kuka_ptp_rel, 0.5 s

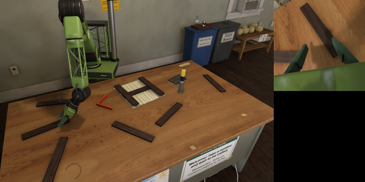R joints -13 44 118 -74 44 -27, 792 11 55, 21 -63 -75, -95 -31 0, 78. Torso joints 569. Base. Camera 1632 581 876, -83 -8 -56, -10 100 -1

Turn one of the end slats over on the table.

PTP_REL {A1 0.44, A2 0.96, A3 12.18, A4 -34.84, A5 3.99, A6 20.62}
GRIP(73.7)
